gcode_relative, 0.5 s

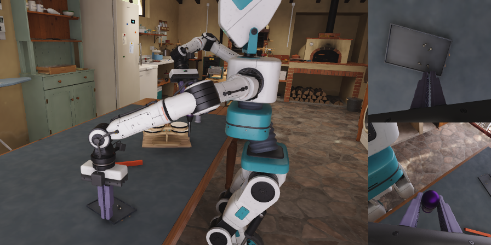R 290 114 1043, -40 45 -80, 74 67 0, 35. L 412 621 787, 0 0 -100, -100 -4 0, 5. Base. Camera -5 1240 1311, 27 -92 -29, -96 -29 4

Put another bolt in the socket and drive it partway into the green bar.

T1 G91 G1 X0.0 Y0.0 Z0.0 A0.0 B0.0 C0.0 S25.0
T2 G91 G1 X0.5 Y-10.0 Z-0.8 A0.2 B-0.1 C1.4 S7.7
